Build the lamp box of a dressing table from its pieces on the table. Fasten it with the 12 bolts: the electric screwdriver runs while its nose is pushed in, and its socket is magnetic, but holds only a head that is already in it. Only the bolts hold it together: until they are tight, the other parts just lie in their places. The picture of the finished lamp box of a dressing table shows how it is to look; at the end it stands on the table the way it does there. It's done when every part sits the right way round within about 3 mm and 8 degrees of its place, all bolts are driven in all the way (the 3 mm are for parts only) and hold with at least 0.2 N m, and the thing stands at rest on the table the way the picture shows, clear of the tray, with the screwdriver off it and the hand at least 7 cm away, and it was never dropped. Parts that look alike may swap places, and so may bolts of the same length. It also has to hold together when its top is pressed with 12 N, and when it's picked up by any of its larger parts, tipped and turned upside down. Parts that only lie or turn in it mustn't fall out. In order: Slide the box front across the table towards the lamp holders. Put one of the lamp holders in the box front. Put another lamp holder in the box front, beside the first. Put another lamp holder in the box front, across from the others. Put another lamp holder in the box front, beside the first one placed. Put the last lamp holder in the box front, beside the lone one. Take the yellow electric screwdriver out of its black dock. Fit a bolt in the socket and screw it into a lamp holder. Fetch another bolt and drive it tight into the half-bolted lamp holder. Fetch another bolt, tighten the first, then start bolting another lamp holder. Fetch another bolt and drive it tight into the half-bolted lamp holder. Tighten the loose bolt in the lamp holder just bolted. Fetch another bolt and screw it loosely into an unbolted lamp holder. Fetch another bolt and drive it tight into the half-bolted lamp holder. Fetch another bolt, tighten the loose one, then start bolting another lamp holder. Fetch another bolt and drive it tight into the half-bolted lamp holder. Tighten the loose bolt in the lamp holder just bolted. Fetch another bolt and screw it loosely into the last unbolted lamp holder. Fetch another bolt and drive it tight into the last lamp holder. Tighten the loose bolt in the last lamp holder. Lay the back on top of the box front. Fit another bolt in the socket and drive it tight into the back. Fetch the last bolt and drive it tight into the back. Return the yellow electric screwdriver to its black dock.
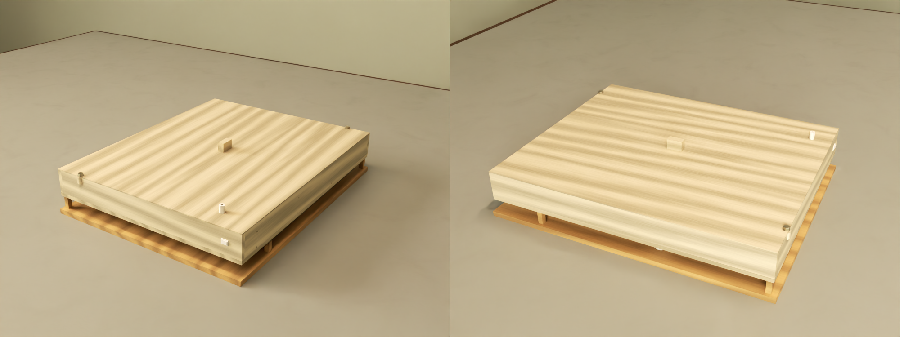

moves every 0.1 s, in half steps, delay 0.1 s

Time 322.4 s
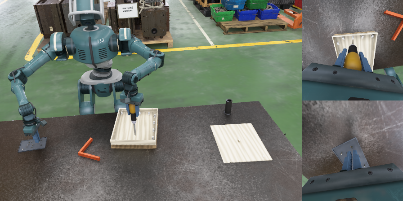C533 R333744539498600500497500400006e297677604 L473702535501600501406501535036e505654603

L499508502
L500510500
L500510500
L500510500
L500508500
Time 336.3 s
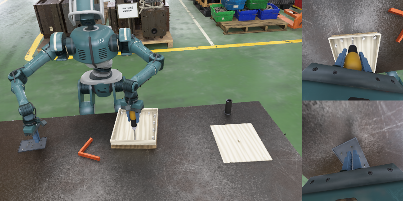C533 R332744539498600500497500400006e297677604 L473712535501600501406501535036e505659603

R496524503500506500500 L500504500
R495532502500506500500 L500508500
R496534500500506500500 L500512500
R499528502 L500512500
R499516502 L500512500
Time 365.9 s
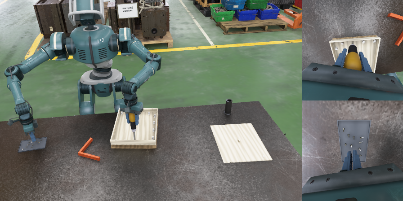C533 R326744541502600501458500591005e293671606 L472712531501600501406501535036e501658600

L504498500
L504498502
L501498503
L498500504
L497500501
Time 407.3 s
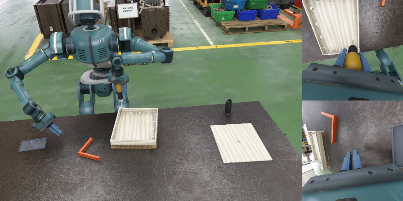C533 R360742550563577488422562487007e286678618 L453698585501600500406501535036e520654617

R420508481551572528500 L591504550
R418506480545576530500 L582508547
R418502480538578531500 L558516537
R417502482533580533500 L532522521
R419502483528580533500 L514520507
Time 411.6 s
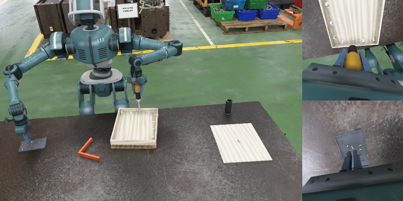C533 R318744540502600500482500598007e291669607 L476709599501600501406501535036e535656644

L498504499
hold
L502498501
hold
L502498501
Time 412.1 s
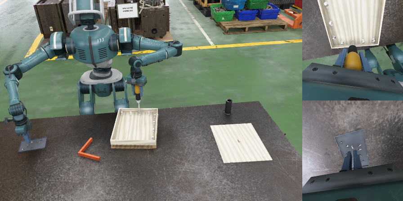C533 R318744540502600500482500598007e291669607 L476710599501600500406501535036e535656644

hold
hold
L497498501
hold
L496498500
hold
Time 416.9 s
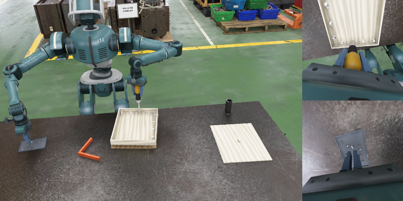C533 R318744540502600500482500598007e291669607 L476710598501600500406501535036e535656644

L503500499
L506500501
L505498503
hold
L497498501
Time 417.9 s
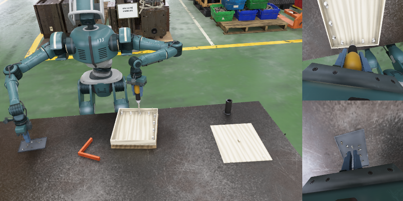C533 R318744540502600500482500598007e291669607 L476711598501600500406501535036e535656644

L503500499
L504500500
hold
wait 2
L497500501
L495500502
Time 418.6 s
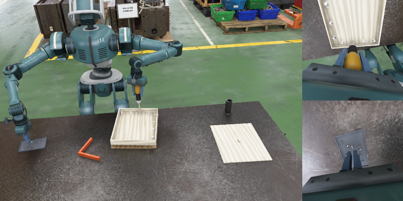C533 R318744540502600500482500598007e291669607 L476711598501600500406501535036e535656644

hold
L498498499
L502498496
L505498496
L505498498
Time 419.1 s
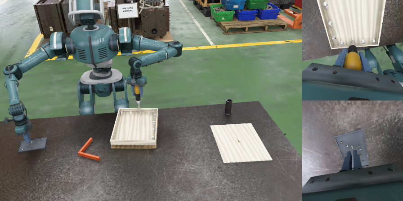C533 R318744540502600500482500598007e291669607 L476711598501600501406501535036e535656644

hold
L501500503
L498500504
L496498503
L496498503
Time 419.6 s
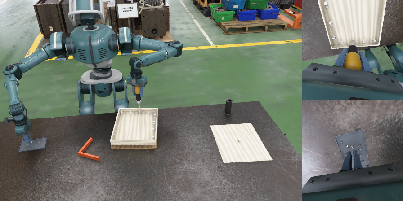C533 R318744540502600500482500598007e291669607 L476711598501600500406501535036e535656645

L497498501
L500498500
L503500499
L503502499
L501502498
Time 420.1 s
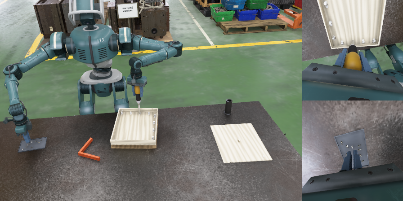C533 R318744540502600500482500598007e291669607 L476712599501600500406501535036e535656644

L500502500
hold
L500500500
hold
hold
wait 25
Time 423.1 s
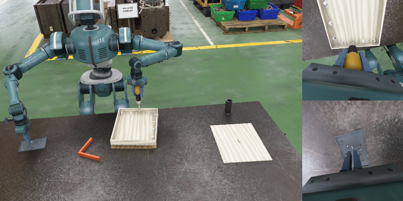C533 R318744540502600500482500598007e291669607 L476712598501600501406501535036e535657644

hold
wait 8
R500510500500498500500 L500502500
R499524502500496500500 L500504500
R501532503500494500500 L500506500
R499534502500494500500 L500510500
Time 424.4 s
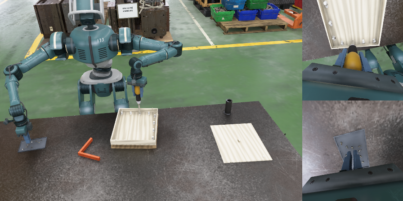C533 R318747540502600500481500598007e292670607 L476712598501600500406501535036e535657644

R500526500500496500500 L500510500
R502516501 L500510500
hold
hold
R502506501500500500493
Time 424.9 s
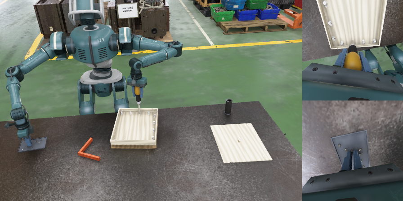C533 R318752540502600500478500598008e293672606 L476713599501600500406501535036e535657644

hold
hold
hold
hold
L500504500
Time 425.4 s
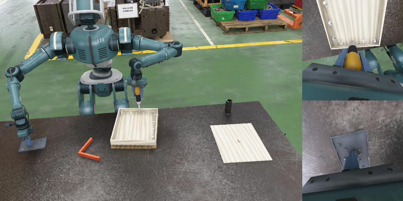C533 R318752540502600500478501598000e293672606 L476713598501600500406501535036e535657644

L500502500
L500500500
L500498500
L500498500
hold
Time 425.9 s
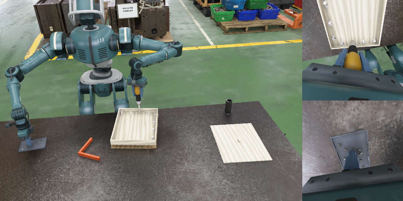C533 R318752540502600500478501598000e293672606 L476712599501600500406501535036e535657644

hold
hold
hold
hold
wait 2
R500504500500500500514
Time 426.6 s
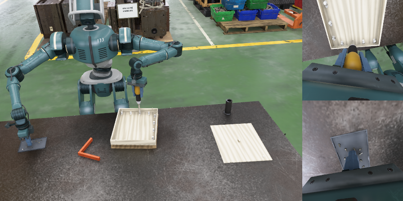C533 R318752540502600500478500598000e293672606 L476712599501600500406501535036e535657644

R500506500500500500507
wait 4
R499508502
hold
hold
hold
R499508502501500498495
hold
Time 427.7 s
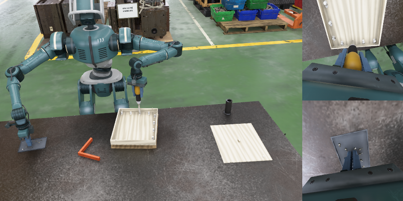C533 R318752540501600500478501598004e293672606 L476712599501600500406501535036e535657644

hold
hold
hold
hold
hold
hold
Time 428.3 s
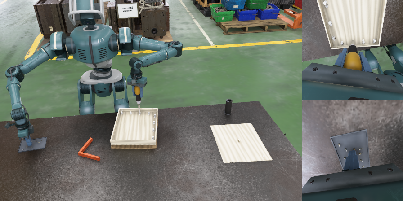C533 R318752540502600500478500598000e293672606 L476712599501600500406501535036e535657644

hold
hold
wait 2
R498508499500500500514
R498508499500500500509
hold
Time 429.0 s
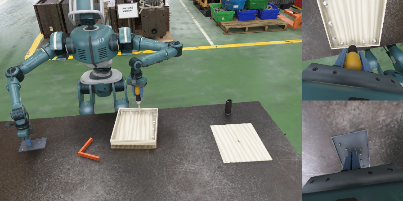C533 R318752539502600500478501598007e293672606 L476712599501600500406501535036e535657644

hold
hold
R498506504
R498504504
R497494501
R498476499
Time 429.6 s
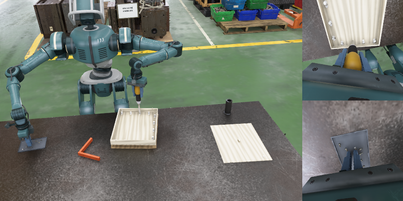C533 R318752540502600500478501597008e293672606 L476712599501600500406501535036e535657644

R499464497
R502464501
R502476501
R500490500
R500498500
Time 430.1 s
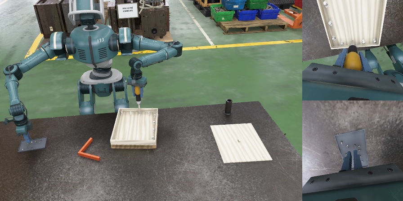C533 R318745540502600500478500598008e291670607 L476712599501600500406501535036e535657644

hold
hold
hold
hold
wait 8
L500500500500498500500
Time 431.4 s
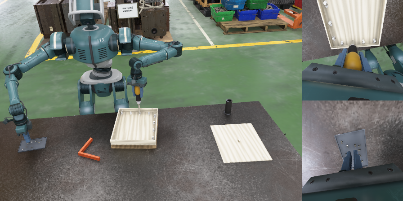C533 R318744540502600500478500598008e291669607 L476712598501600500406501535036e535657644

L500500500500496500500
L500500500500496500500
L502498501500494500500
L502496501
L500492500
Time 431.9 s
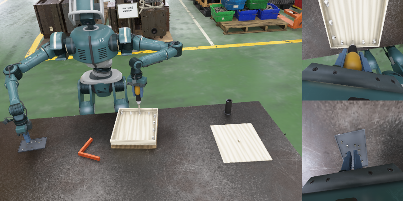C533 R318744540502600500478500598008e291669607 L476712599501600500405501531036e535657645

L499490502501498498500
hold
hold
hold
hold
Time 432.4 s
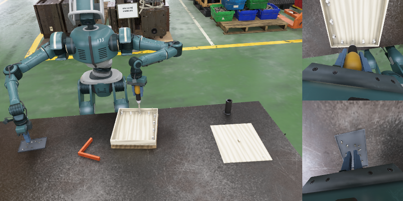C533 R318744540502600500478500598008e291669607 L476711599501600501405501530036e535657644

hold
hold
hold
hold
hold
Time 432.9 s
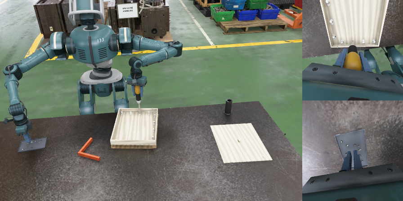C533 R318744540502600500478500598008e291669607 L476711599501600501405501530036e535657644

hold
hold
hold
hold
hold
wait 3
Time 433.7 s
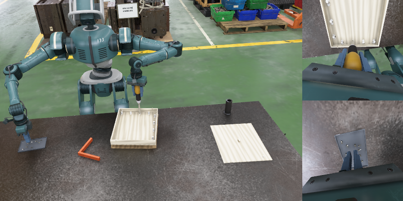C533 R318744540502600500478500598008e291669607 L476711599501600501405501530036e535657644

hold
hold
hold
hold
hold
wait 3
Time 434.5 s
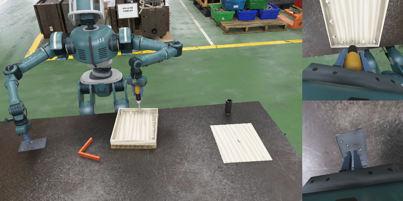C533 R318744540502600500478500598008e291669607 L476711599501600501405501530036e535657644

hold
hold
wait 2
R500500500500500500503
R499500493500492500503 L500494500
R500502487500484500497 L498488499
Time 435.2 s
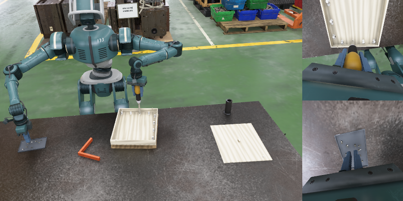C533 R318744540502600500478500598011e291669607 L476711599501600501405501530036e535657644

R499500484500480500500 L498480499
R498500486500482500500 L498474499
R497500492500488500500 L498478499
L500484500
hold
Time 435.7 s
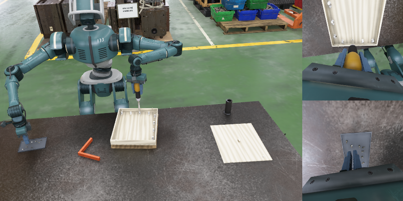C533 R318745536502600501464500593006e293670605 L476707599501600501405501531036e535656644

R500498500 L500496500
L500498500
hold
hold
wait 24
R501508498
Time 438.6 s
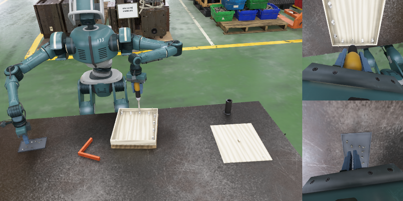C533 R318744536502600501464500593006e293670605 L476706599501600501405501530036e535655644

R499520497500502500500
R499530497500504500500
R498534499500504500500
R497526501
R500516500
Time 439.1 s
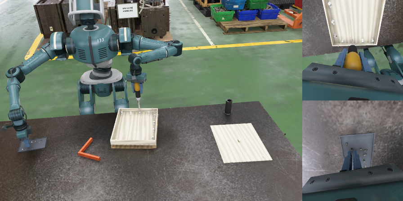C533 R317751536502600501466500594006e295672604 L476706599501600501405501530036e535655644

R500508500
hold
hold
R500500500500500500494
hold
hold
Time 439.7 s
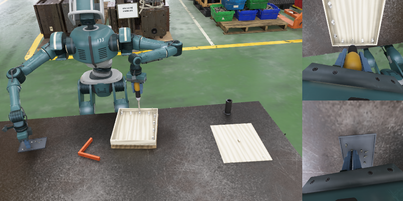C533 R317752536502600501466500594003e296673604 L476706599501600501405501530036e535655644

hold
hold
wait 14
R500498500 L500496500
R502488501 L500486500
R504474500499496497500 L500472500
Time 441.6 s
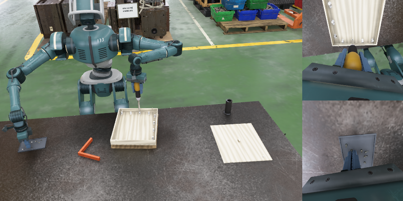C533 R317752536502600501466500594002e296673604 L476706599501600501405501530036e535655644

R518466505496482491500 L493460496
R536464512493464483500 L482452491
R557476521489446474500 L461462480500502500500
R572490526483432468500 L441478467e467496424
R582496524475424467500 L431492460
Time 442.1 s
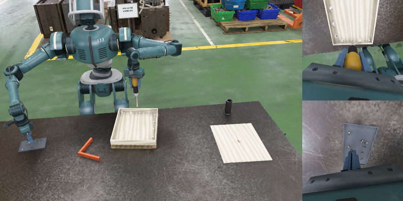C533 R325744538514599497444510582002e291671608 L472696596501600501405501531036e533654637

R586494520470424466500 L427500458
R586496520465426468500 L426502460499502502500
R586494520458428467500 L426500460e445498429
R586490522453430469500e492526520 L426498460
R586488525449434472500 L426496460500502500500
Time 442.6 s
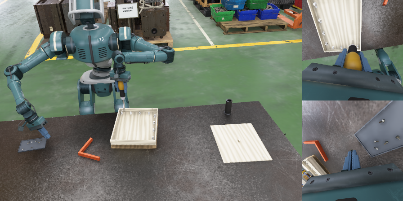C533 R348743545547588491415548520002e287675614 L452696585501600501405501532036e519654615

R585486524442438472500 L427496458
R584494525438440472500 L428502456
R580490524434446475500 L428500456
R581488526431450476500 L427502458
R584486525427454476500 L429502459499502502500
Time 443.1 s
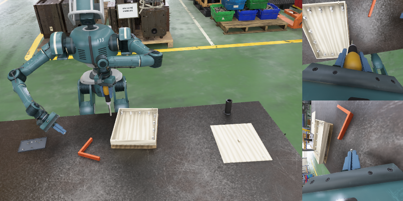C533 R371740552575565484439557445002e288684620 L432696573501600501406501533036e501653600

R583488523424460477500 L430502457
R579490521425466479500 L428498456498502499500
R574492518430474482500 L427494458498502499500
R569500511448482487500 L436496462
R563506501471490492500 L450502470
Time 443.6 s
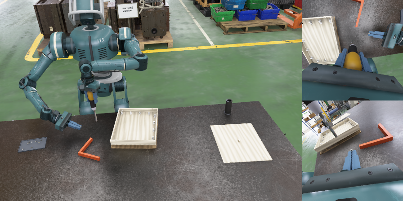C533 R392737558592534480474512404002e298702627 L413696561502600501406501534036e480652591

R547508495488496498500 L469508482
R531506496496500500500 L484510492
R516502499
hold
R500500500
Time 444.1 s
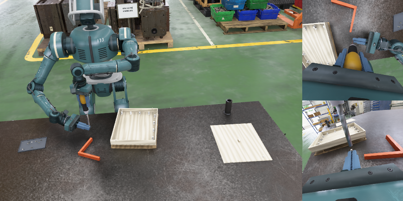C533 R403739558594528479479500402002e306708626 L405698557501600501406501535036e471652590

hold
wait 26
L500500500
L499504502
L499508502
L500508500
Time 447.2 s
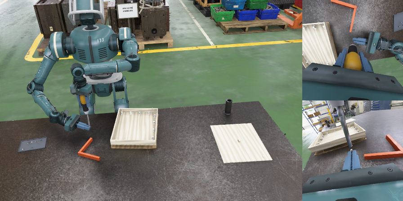C533 R403739558594528480479500402002e306708626 L405699557501600501406501535036e471653590

R500498500 L500508500
L500508500
L500510500
L502508501
L502508501
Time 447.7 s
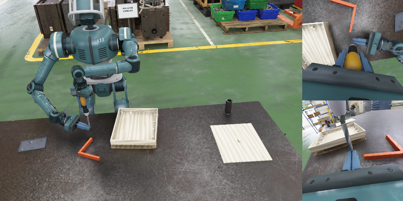C533 R403739558594528480479500402002e306708626 L405702557501600501406501535036e471654590

L500508500
hold
L500506500
L502506501
hold
hold
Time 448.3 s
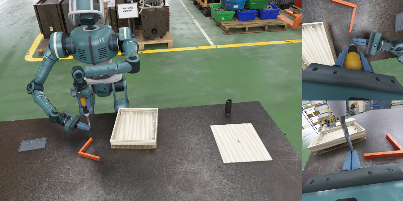C533 R403739558594529480479500402002e306708626 L405703557501600501406501535036e471655590

L500506500
L500508500
hold
hold
hold
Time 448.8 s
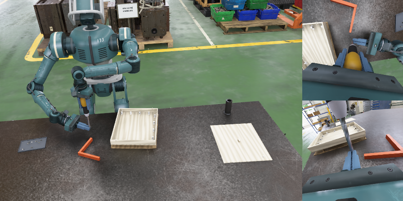C533 R403739558594529479479500402002e306708626 L405703557501600501406501534036e471655590

hold
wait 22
R500498500499500497515
R500498500499500497508
L499504502
hold
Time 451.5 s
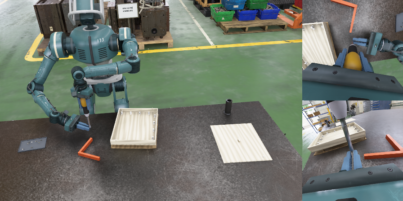C533 R403739558594528479479500402010e306708626 L405703557502600500406501534036e471655590

R499500502500500500500 L499498502
hold
L499496502
L500494500
L500490500
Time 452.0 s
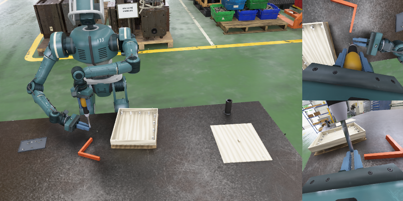C533 R403739558594528479479500402010e306708626 L405703557502600500406501535036e471655590

R497500501 L500484500
R492500503 L504478502
R474494507504500502500 L520476510
R453492507512502504503 L541478521
R436496503529510508503 L563486535
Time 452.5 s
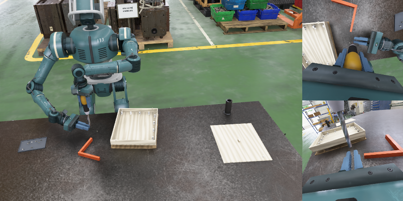C533 R401738559594529480479501402010e304707627 L407699558501600501406501535036e473653590

R425502497549516514503 L575496546
R422506493563524522495 L582500551
R424510490571532523500 L583500552e589498537
R423510487573540524500 L585498553
R421510486571546528500 L585498553
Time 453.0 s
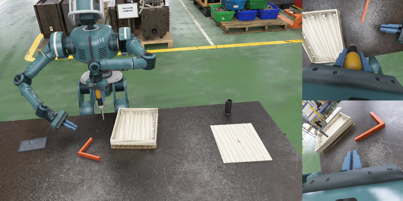C533 R382739557584551482459539418005e290691624 L426698570501600500406501535036e495653597

R423510487568550529500 L584500555
R425510488564554529500 L584498555
R425512488559560530500 L583498552
R422510489554564530500 L582498550
R421508488549568532500 L584502550
